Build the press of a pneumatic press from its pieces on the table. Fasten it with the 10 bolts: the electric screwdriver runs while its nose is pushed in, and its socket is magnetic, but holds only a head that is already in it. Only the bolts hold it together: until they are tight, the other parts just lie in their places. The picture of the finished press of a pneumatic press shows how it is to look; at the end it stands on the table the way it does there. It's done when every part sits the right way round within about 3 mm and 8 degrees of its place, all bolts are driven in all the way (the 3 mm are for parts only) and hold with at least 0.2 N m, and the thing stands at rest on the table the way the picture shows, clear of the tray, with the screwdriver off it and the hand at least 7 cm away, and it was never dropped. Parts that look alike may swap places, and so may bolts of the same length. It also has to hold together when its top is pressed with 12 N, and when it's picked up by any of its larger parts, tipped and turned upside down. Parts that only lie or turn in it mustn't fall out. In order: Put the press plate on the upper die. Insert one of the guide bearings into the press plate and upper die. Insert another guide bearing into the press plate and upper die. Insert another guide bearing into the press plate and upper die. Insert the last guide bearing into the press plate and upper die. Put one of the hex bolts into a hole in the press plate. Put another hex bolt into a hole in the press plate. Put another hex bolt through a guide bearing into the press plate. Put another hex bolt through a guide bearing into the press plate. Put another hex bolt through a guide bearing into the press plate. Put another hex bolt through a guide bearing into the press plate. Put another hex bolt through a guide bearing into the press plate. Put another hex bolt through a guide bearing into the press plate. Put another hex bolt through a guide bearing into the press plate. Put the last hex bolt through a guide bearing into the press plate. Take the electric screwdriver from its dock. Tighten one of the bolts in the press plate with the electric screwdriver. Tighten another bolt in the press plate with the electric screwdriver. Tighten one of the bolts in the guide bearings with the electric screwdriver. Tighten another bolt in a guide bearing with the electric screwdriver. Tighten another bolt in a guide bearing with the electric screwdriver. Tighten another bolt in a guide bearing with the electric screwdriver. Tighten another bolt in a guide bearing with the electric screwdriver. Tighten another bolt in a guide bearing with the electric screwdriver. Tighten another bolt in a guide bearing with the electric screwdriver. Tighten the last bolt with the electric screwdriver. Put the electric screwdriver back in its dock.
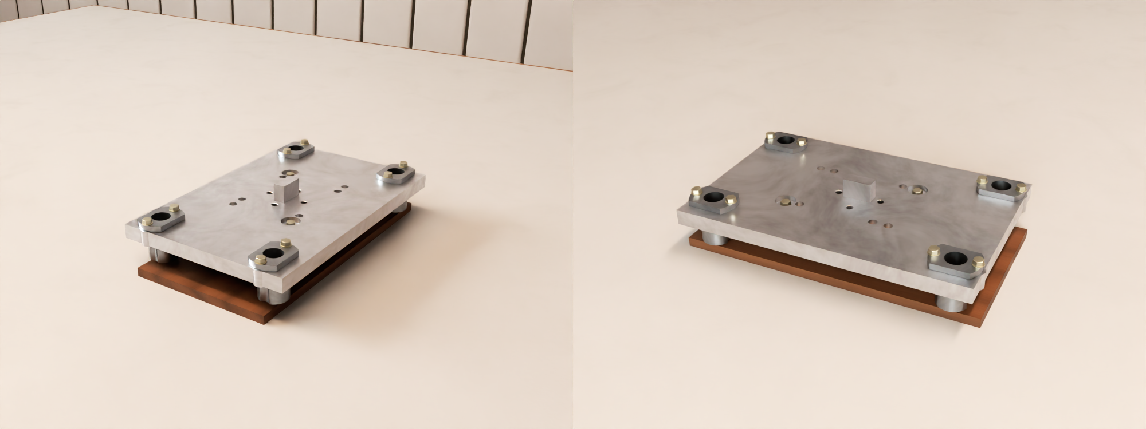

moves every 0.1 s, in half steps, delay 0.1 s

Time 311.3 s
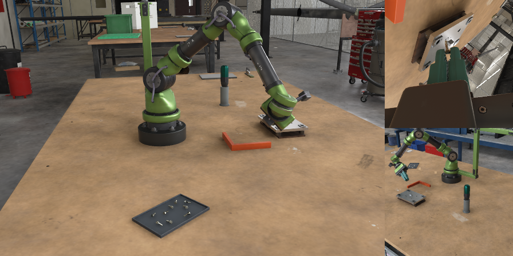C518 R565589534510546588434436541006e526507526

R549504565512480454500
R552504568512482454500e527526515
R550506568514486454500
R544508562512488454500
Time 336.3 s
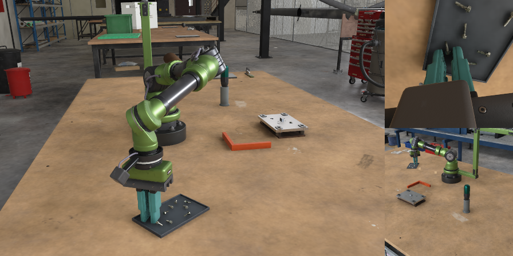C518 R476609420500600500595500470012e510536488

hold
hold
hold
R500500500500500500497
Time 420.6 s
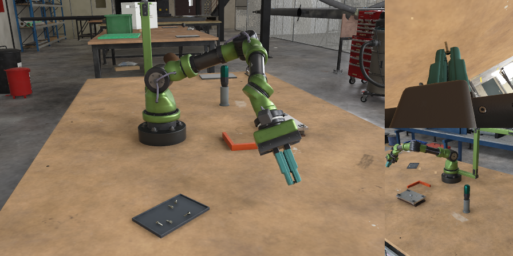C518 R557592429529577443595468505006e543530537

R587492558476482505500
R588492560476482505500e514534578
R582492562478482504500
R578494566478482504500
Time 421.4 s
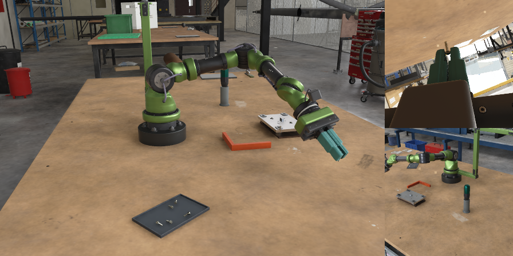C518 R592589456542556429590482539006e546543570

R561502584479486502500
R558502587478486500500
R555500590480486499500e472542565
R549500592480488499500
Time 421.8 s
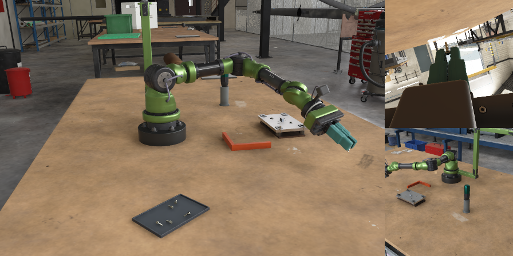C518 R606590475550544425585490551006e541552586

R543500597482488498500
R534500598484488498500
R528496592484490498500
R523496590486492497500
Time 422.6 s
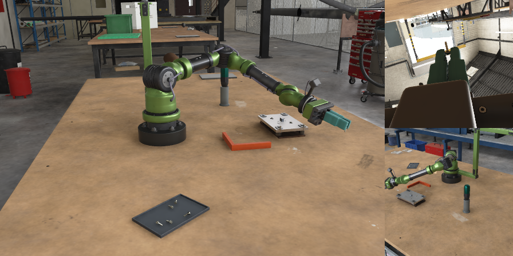C518 R618589514562525426577501564006e527544605

R492506604491496495500
R485504605491496495500
R477502606494498496500
R471500602496500495500
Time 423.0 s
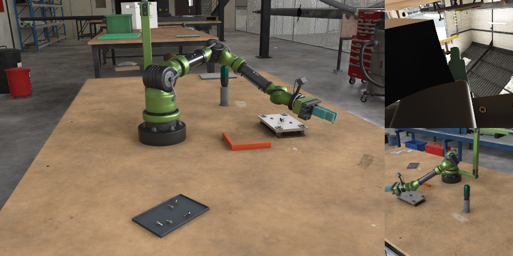C518 R616590540566516426574503567006e518541613

R466500599496500495500
R459502593499502496500e459482521
R456504586e471466507
R454504580502502499500e480460499
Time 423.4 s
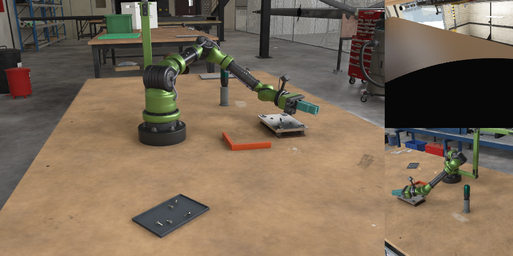C518 R608590562566512426575502566006e508538619

R453502577502504499500e481462497
R455504565502504499500e487468494
R458508553504504500500e494472491
R464508540e501478491
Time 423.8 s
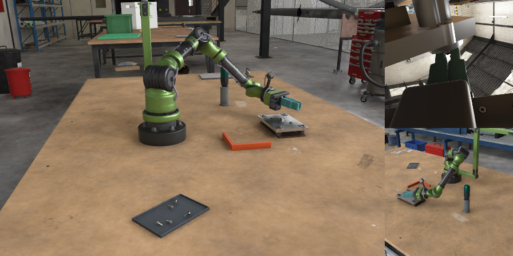C518 R598591579564513425576501565006e504530618

R469508531503504501500e501484491
R476510522e504490494
R484512515503502501500
R492510507e507498495
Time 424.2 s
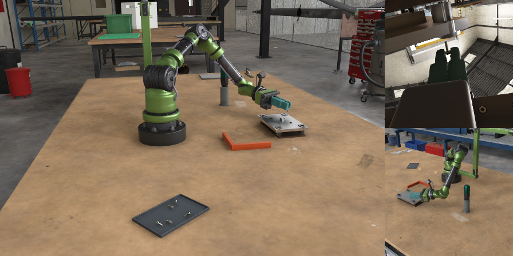C518 R591593586562515423578500563006e504526616

R497508503
R499506498
hold
hold
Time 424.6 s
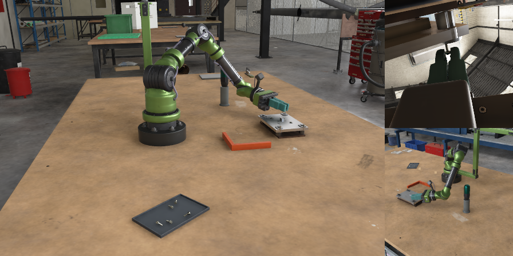C518 R589595587562516423578500563006e505526616

hold
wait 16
Re509496494
hold
R502502499e510496492
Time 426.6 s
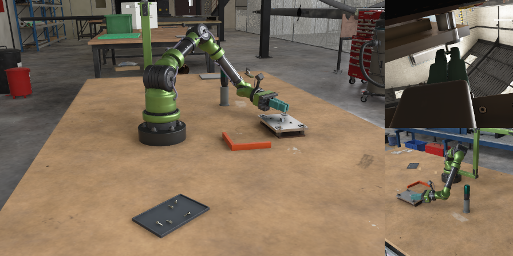C518 R589595587562516423578500563006e505526616

R501504497
Re510498492
R500504500
hold
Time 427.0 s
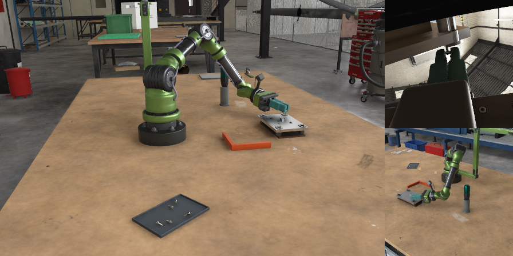C518 R590595586562516423578500563006e507525614

hold
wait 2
R498502501
R501502502
R503502501
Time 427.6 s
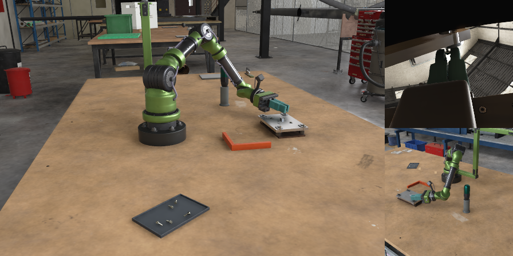C518 R589596586562516423578500563006e508526614

R502502499
R500502500
R500502500
R500504500
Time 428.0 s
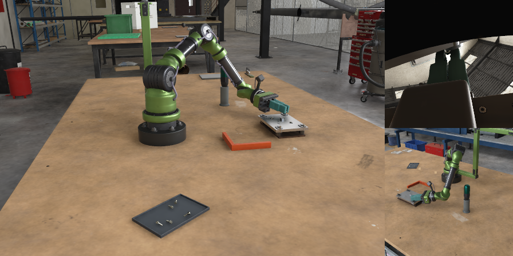C518 R590596587562516423578500563006e508526614

hold
R500502500
hold
hold
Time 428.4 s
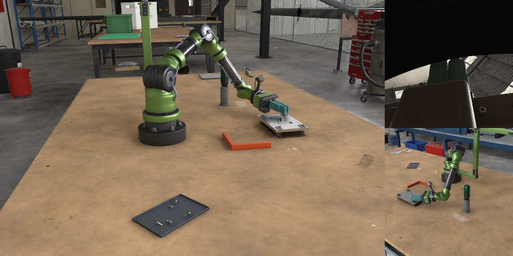C518 R590597587562516423578500563006e508526614

R499502498
hold
R499502498
R500504500
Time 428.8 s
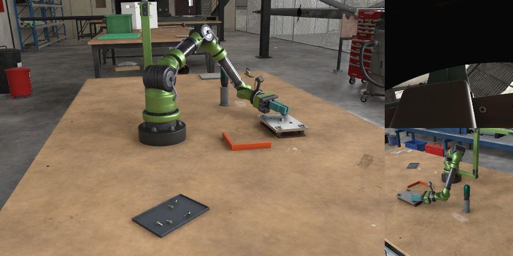C518 R590597586562516423578500563006e508527614

hold
R500500500
hold
hold
hold
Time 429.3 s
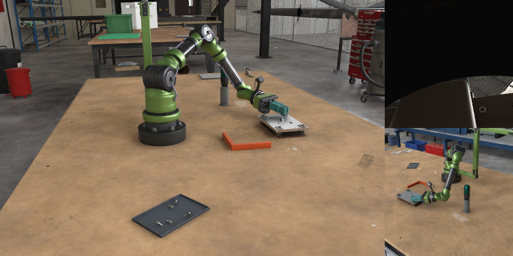C518 R590597586562516423578500563006e508527614

hold
hold
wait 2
R500500500500500500506
hold
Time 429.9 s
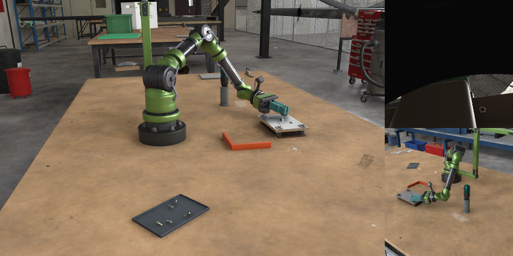C518 R590597586562516423578500563006e508527614

hold
hold
hold
hold
hold
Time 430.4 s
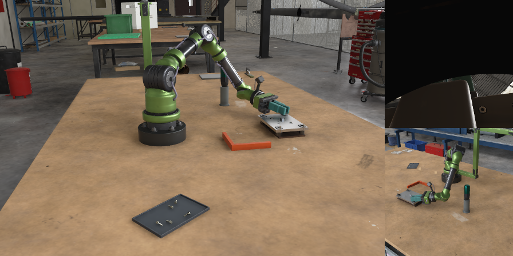C518 R590597586562516423578500563012e508527614

hold
hold
hold
hold
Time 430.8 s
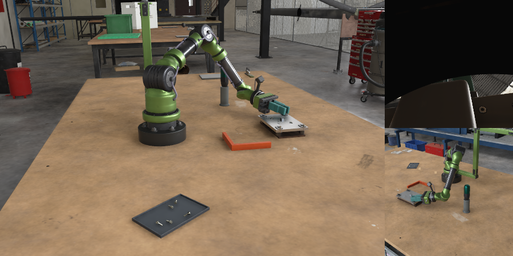C518 R590597586562516423578500563012e508527614

hold
hold
hold
hold
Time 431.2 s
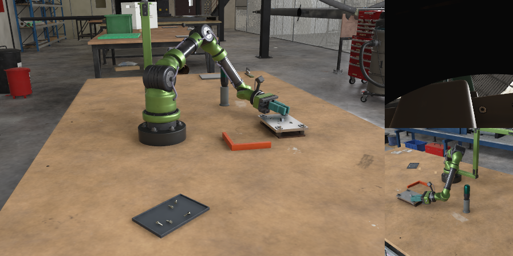C518 R590597586562516423578500563012e508527614

hold
hold
hold
hold
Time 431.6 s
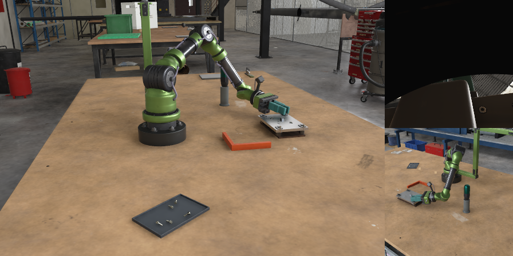C518 R590597586562516423578500563012e508527614

hold
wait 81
R499496498
R499490498
R498482494501500502500
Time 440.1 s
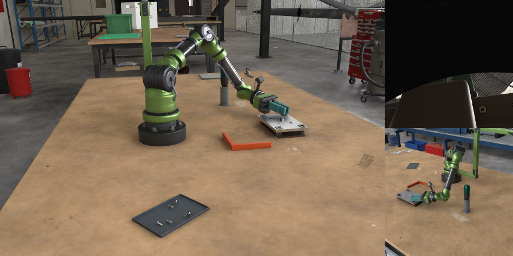C518 R589597586562516423578500563012e508527614

R499476487503500503510
R501480465506500504500
R500488440507500508500
R497490417510500509500
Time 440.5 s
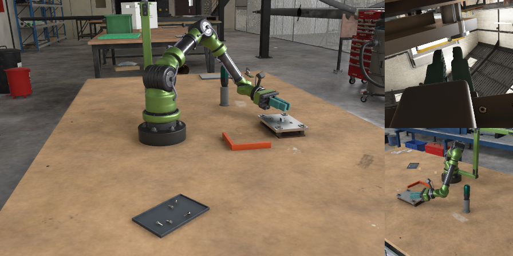C518 R589593582562519424578500563012e508521611

R496488403514502509500
R493490400516502513500
R492494402516500513500
R491498400516500513500
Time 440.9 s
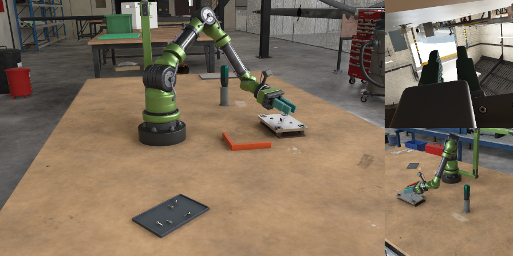C518 R589591563559532426578500562022e510509601

R488498397516500513500
R481498396516500513500
R477498397516500513500
R472498401516500513500
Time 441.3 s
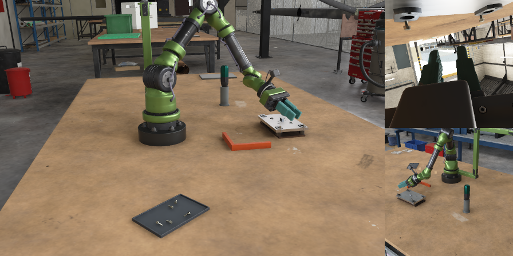C518 R586590540556546431578500563022e511499587

R468496403516500513500
R466498402518500512500
R464500402518500514500
R460500404517500515500
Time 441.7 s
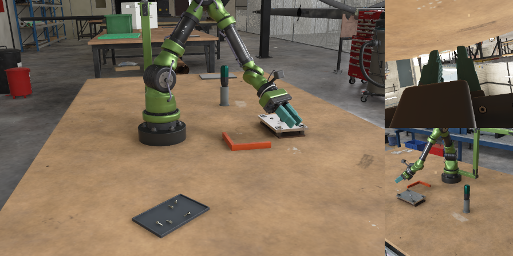C518 R580590518551560438578500563022e510492572

R457500407516500513500
R450504412516500513500
R446506412517502515500
R443504415518502514500
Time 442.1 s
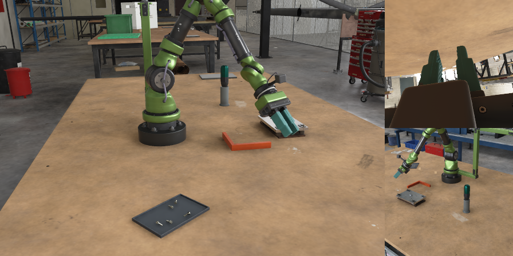C518 R572590500545571445577500563022e507487558

R441502420518500512500
R437500422516500513500
R432498421517500515500
R431500424517500515500
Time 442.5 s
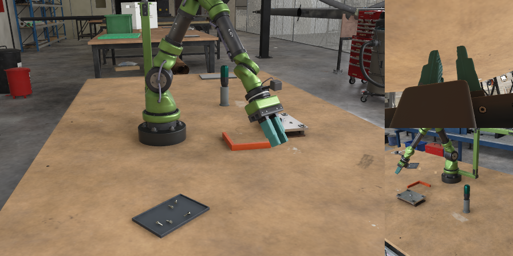C518 R557591480535583456578500563022e505486547

R429506425516500513500
R430510426518500512500
R427510430518500512500e509518441
R422508434516500513500
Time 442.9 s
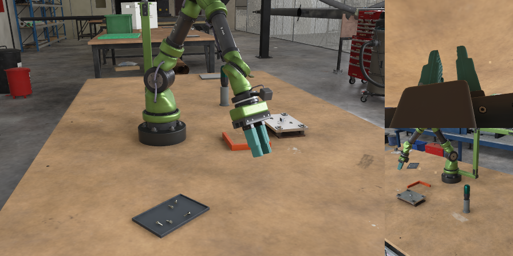C518 R542592463526591468577500563022e507489537

R417508436516500513500
R413512437516500513500
R410516436516500513500
R413518442516500513500
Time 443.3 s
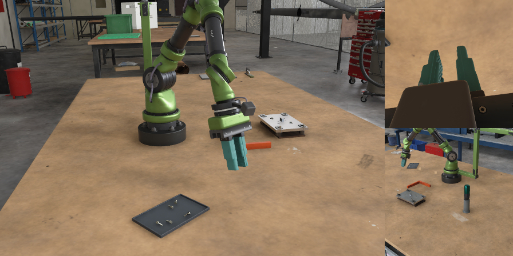C518 R524594448517596480577500563022e508494523

R416518449514500514500
R419518457513500512500
R419520463513500510500e498544447
R427520468510500509500e510548455
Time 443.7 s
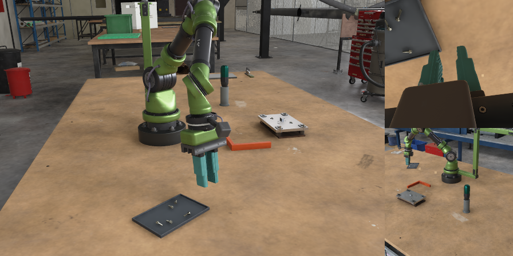C518 R507597438508599490577500564022e507502509

R440518474507500508500e513548463
R453520480507500506500e511542468
R467522487506500504500e509538475
R477520492
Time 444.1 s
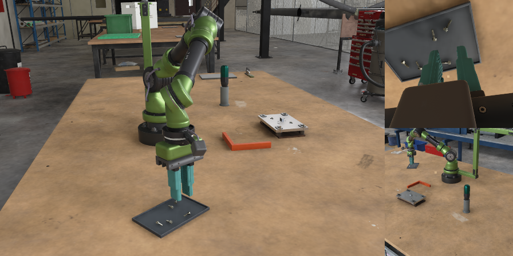C518 R491602431502600498577500564022e509513500

R487518494501500502500e509522490
R494514496
R499510498e512516497
R499506498
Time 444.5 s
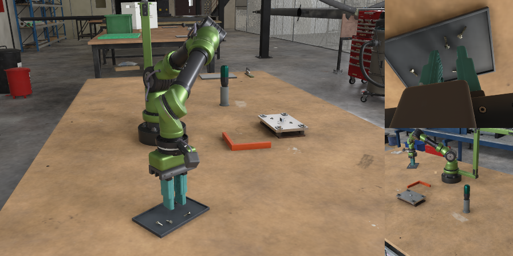C518 R488606429500600500577500564022e510518497

hold
R500500500
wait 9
R500500500500500500494
R500502500
R498504501e509510501
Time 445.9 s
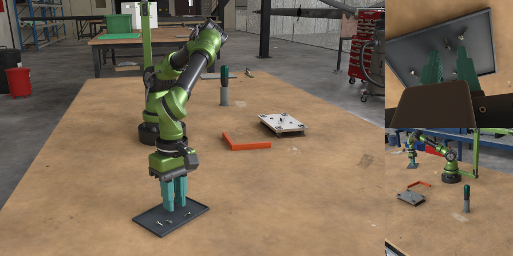C518 R488607429500600500577500564022e511519497

R500506500
R504506499500500500496e511512500
R502506499
R501506502
